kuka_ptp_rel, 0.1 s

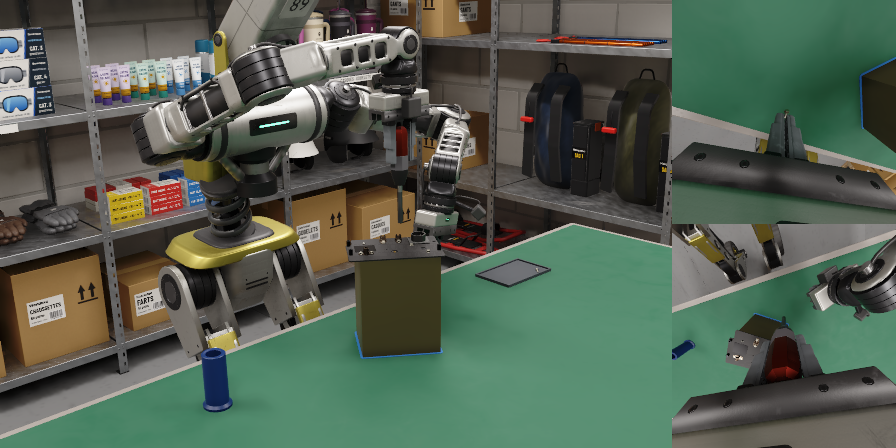R joints 115 -7 -87 79 -66 95 -88, 348 117 1087, 0 0 -100, 8 100 0, 33. L joints 49 70 -69 126 -103 73 68, 324 225 825, 0 -23 -97, 26 -94 22, 2. Torso joints 385. Base. Camera 1395 -954 1420, -72 62 -30, 66 75 -4

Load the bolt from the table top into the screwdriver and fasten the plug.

R: GRIP(22.9)
L: PTP_REL {A1 -0.69, A2 1.27, A3 1.12, A4 -0.94, A5 5.16, A6 -2.99, A7 -11.75}
L: GRIP(0.1)
